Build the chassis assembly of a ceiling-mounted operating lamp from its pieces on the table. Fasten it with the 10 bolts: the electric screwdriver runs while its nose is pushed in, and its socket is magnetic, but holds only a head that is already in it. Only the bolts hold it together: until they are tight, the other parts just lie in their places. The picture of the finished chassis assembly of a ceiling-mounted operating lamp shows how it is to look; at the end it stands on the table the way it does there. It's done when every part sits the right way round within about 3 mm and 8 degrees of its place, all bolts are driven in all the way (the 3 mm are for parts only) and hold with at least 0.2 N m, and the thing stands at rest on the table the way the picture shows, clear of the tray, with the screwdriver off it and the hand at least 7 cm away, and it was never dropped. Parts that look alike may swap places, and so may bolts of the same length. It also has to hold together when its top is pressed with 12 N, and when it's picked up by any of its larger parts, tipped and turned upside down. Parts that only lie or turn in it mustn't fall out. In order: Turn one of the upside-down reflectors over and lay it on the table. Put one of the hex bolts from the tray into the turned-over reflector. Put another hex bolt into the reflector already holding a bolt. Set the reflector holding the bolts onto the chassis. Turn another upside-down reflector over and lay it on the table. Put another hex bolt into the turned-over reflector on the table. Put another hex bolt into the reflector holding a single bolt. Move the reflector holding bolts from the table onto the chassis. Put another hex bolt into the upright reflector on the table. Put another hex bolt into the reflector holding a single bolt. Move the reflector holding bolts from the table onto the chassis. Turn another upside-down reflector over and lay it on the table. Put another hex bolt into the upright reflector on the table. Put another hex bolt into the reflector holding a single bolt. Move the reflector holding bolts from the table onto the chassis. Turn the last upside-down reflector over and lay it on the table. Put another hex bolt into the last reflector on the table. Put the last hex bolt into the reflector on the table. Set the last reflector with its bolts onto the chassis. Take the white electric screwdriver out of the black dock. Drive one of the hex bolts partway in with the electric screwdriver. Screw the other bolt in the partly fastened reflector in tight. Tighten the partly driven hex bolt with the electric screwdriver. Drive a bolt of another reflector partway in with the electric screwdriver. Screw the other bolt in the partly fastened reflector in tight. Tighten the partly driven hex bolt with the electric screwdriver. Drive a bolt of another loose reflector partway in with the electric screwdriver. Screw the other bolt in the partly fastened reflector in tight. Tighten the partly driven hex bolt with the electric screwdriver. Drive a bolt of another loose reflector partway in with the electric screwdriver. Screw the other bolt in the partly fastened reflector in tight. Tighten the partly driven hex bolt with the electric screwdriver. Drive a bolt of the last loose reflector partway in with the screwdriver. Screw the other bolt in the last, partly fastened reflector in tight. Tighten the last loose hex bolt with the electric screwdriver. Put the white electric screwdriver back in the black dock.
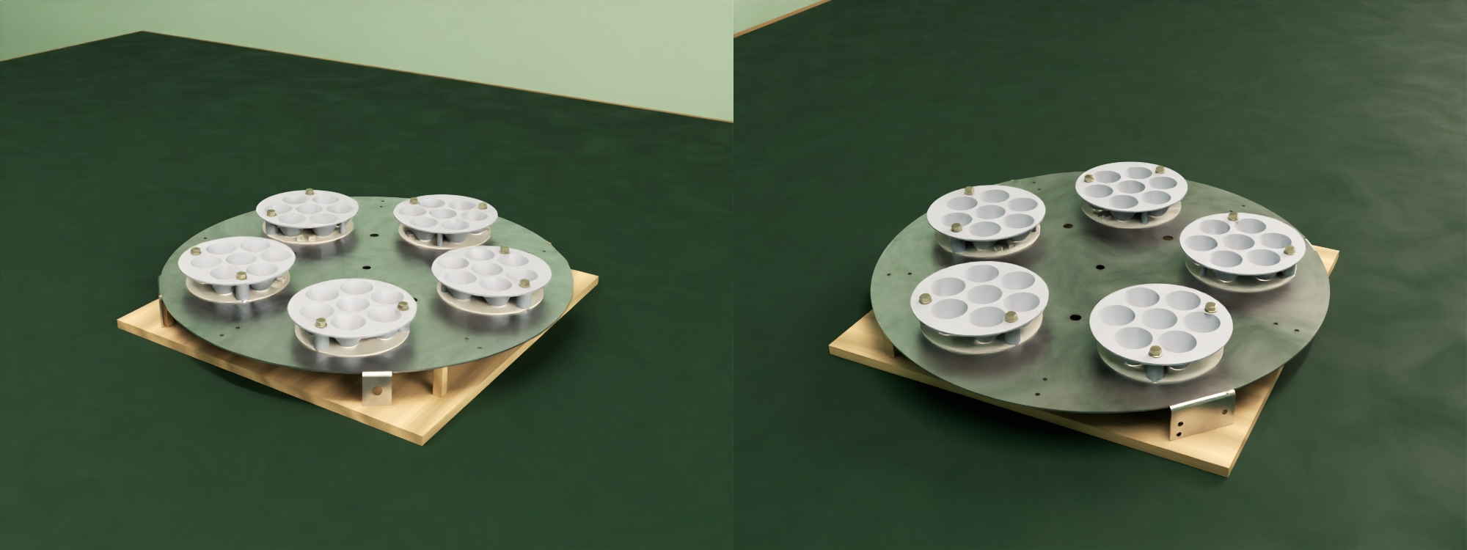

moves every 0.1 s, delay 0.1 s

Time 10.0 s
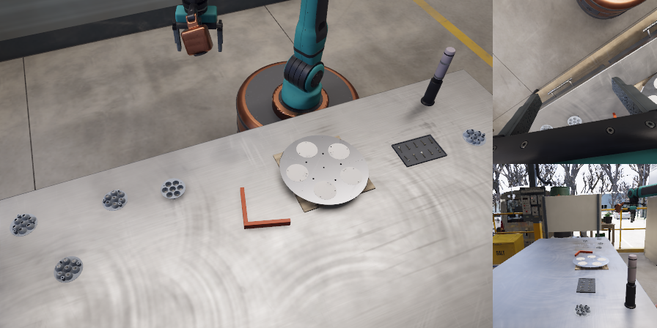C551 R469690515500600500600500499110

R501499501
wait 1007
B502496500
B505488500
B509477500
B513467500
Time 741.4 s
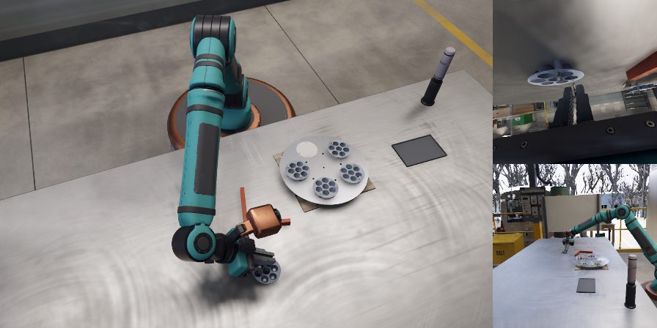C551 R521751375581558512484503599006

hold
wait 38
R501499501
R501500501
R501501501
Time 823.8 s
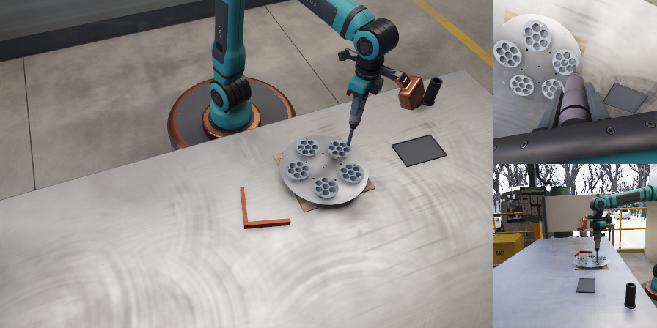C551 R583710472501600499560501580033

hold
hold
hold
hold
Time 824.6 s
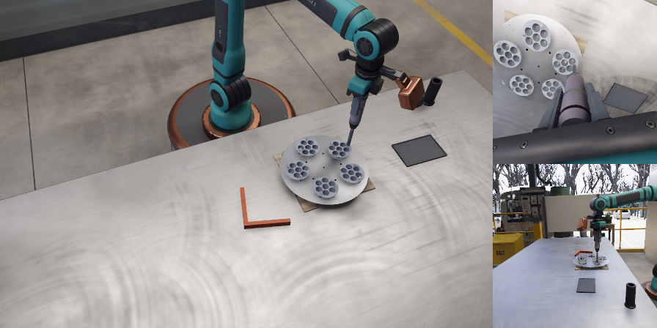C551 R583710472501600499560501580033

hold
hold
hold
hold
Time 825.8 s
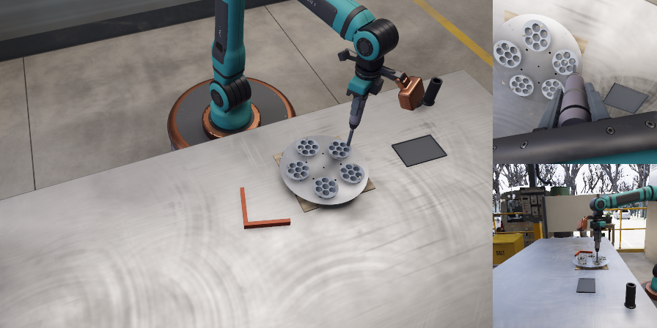C551 R583710472501600499560501580033

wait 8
R497500501500500498500
R494500502499500496500
R490499502498500493500
R488500503498500491500
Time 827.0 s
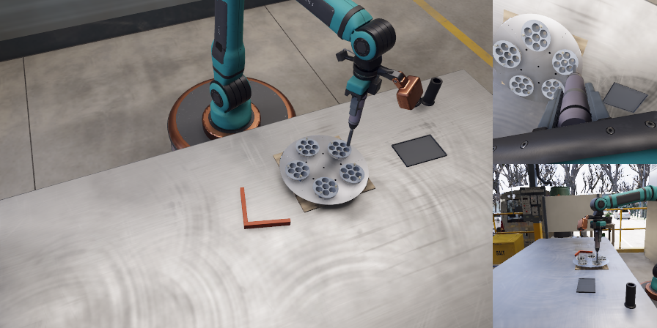C551 R582710472505600498560499580033

R486501503497500490500
R485502503497500489500
R485502503497500489500
R485502503498500489500
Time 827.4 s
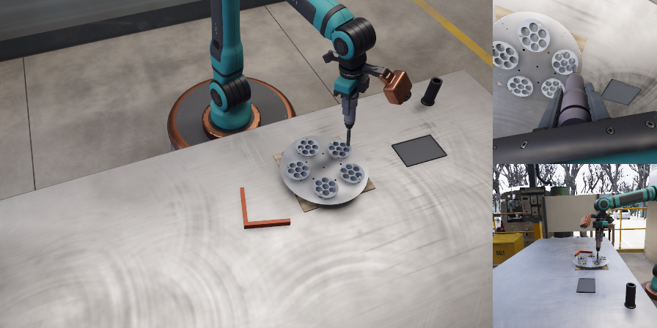C551 R577711473518598496559493580033

R485502503498500489500
R485503503498500489500
R485503504497500490500
R485503503498500490500
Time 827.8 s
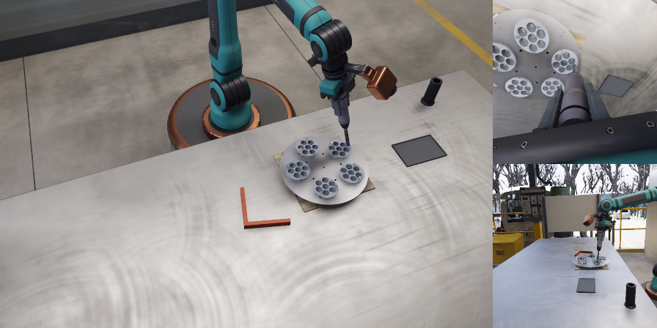C551 R572712474532595493558486580033

R485503503498500491500
R487502503498500492500
R488499503498500494500
R492496503
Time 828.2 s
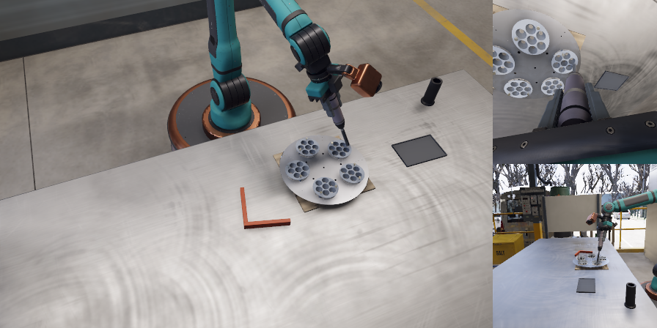C551 R567713475542590491556482581033

R495492502
R497490502500500501500
R498488501501500503500
R500486501501501506500
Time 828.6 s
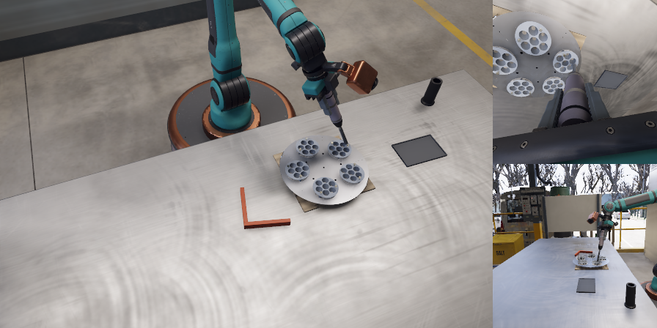C551 R566711475542590491556482581033

R503485500502501509500
R504483500503501513500
R506483500503500516500
R506485499503500518500
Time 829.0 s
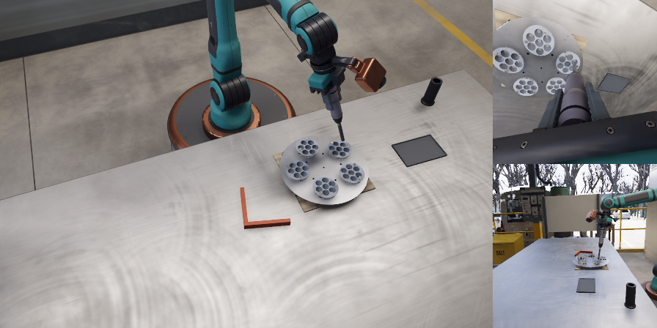C551 R567706475528596494559488580033

R507489499503500518500
R506493499503500517500
R505497500503500514500
R504503500502499510500
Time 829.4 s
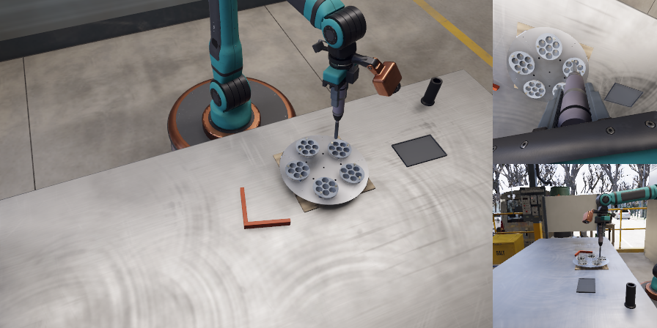C551 R570703474507600498561498580033

R502506501501499506500
R501506501
R499502501500500501500
R499500501
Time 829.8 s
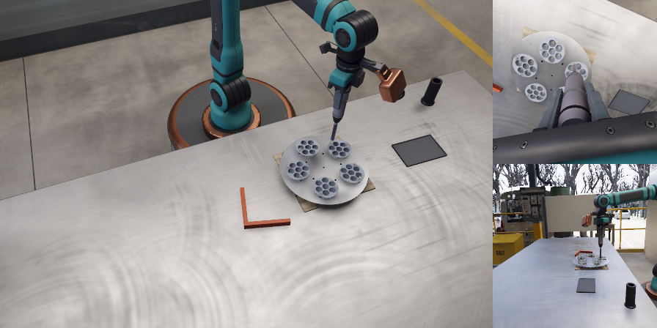C551 R571706474501600499560500580033

hold
R499499501
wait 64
R500499501
R501500500
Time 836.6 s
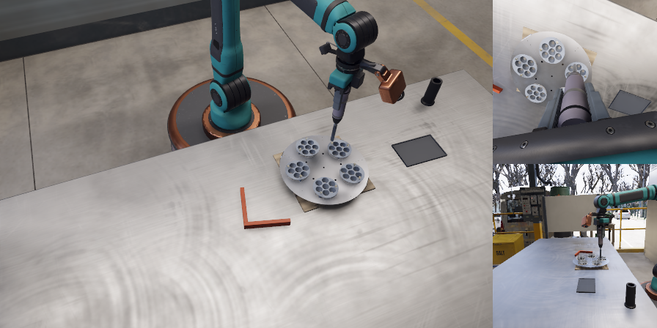C551 R570706474501600499560500580033

R501501500
R500501500
R499501501
R498501501
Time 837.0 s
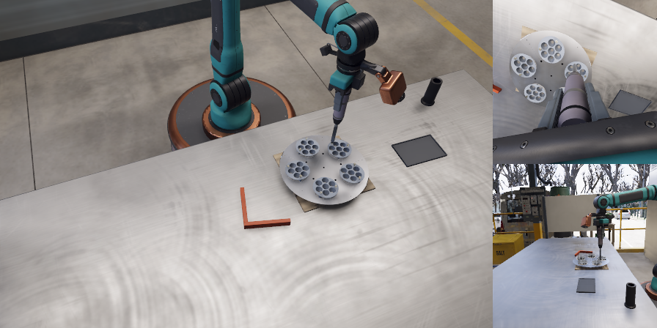C551 R571707474501600499560500580033

hold
R499500501
R499500501
R499501501
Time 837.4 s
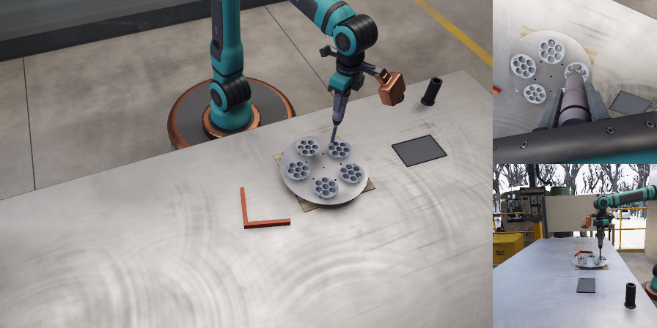C551 R571708474501600499560500580033

hold
hold
hold
hold
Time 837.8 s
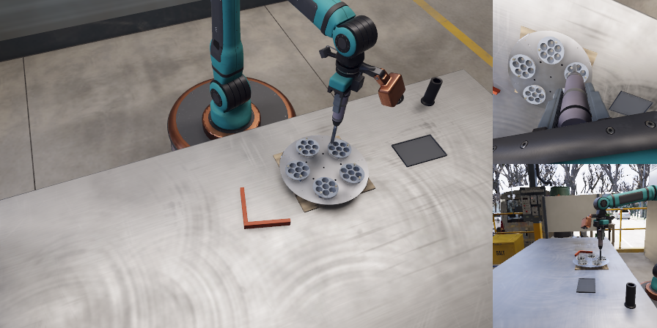C551 R571709474501600499560500580033

hold
hold
hold
hold
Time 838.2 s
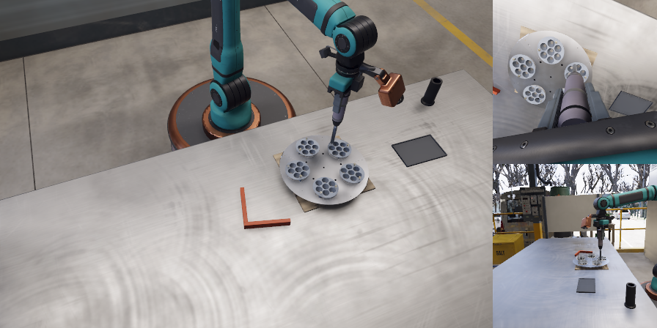C551 R571709474501600499560500580033

hold
hold
hold
hold
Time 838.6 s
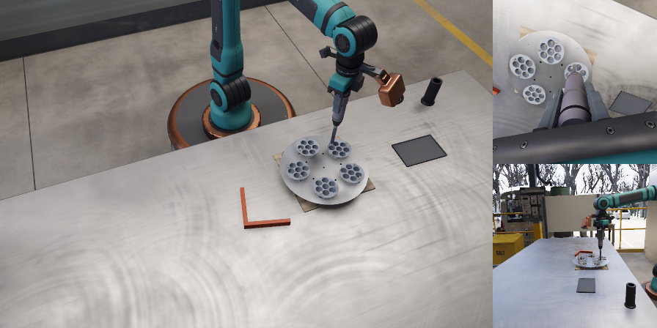C551 R571709474501600499560500580033

hold
hold
hold
hold
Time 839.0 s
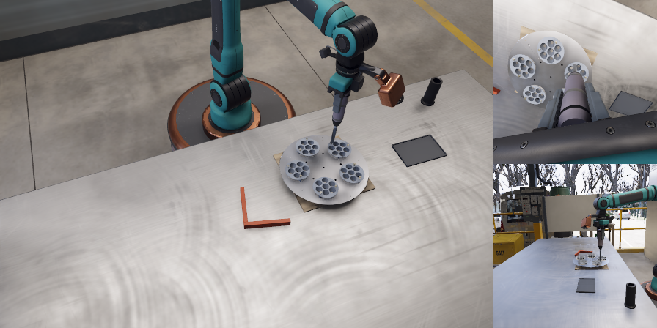C551 R571709474501600499560500580033

hold
hold
hold
hold
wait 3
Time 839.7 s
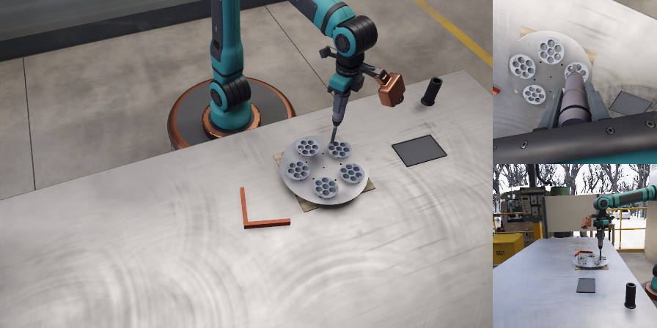C551 R571709474501600499560500580033

hold
hold
hold
hold
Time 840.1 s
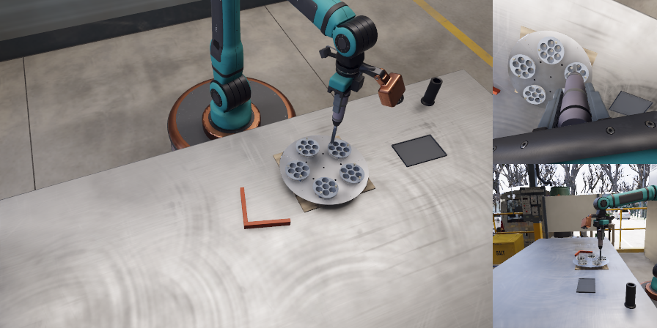C551 R571709474501600499560500580033

hold
hold
hold
hold
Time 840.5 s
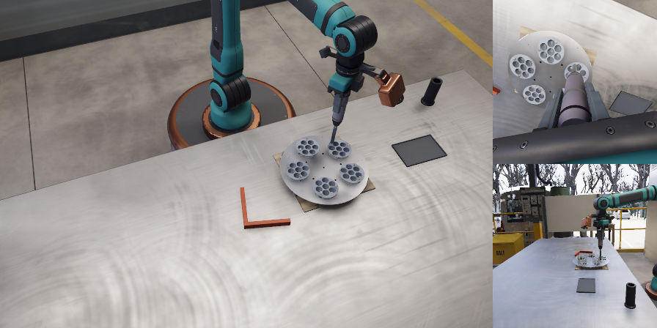C551 R571709474501600499560500580033

hold
hold
hold
hold
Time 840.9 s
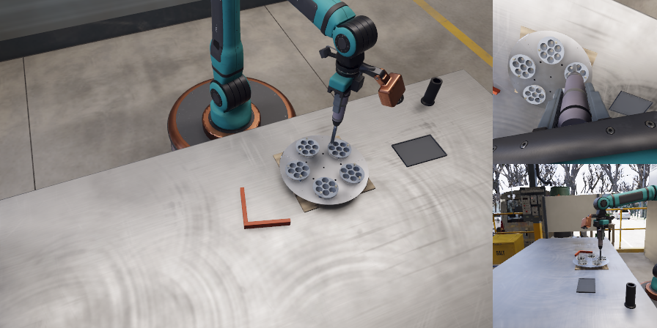C551 R571709474501600499560500580033

hold
hold
hold
hold
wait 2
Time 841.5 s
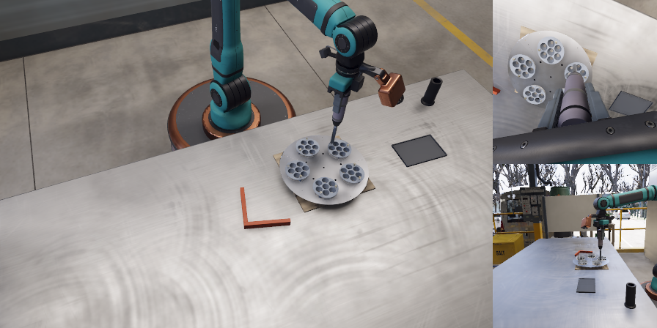C551 R571709474501600499560500580033

hold
hold
hold
hold
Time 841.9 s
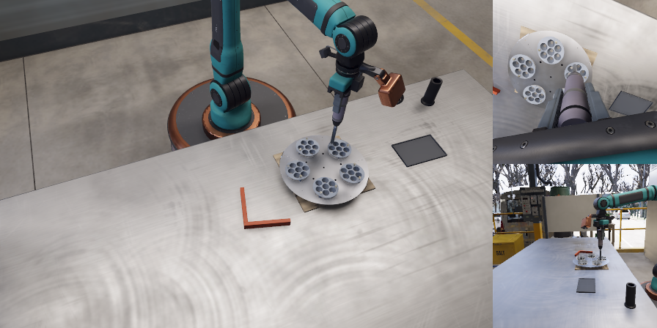C551 R571709474501600499560500580033

hold
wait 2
R499499501
hold
R499500501
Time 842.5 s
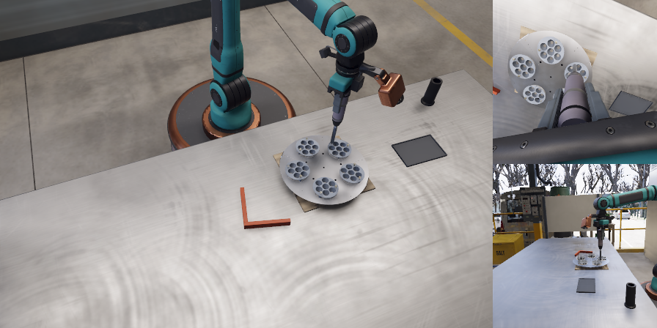C551 R571709474501600499560500580033

hold
R499501501
hold
hold
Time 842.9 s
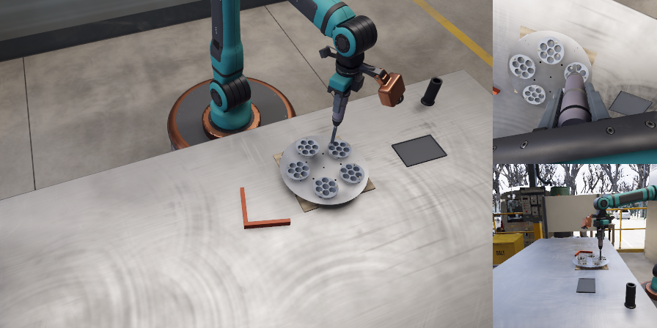C551 R571709474502600499560500580033

R499501501
R499502501
hold
R499502501
hold
R499502501
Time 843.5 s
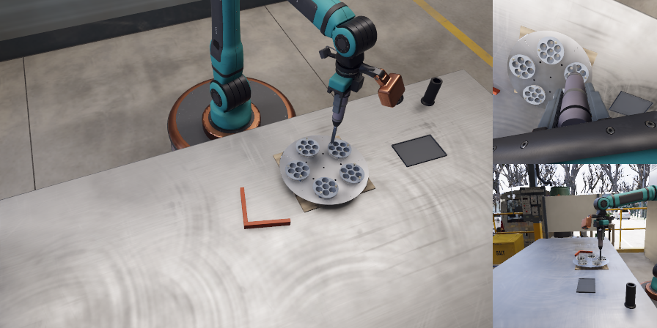C551 R571710474502600499560500580033

R499503501
hold
hold
hold
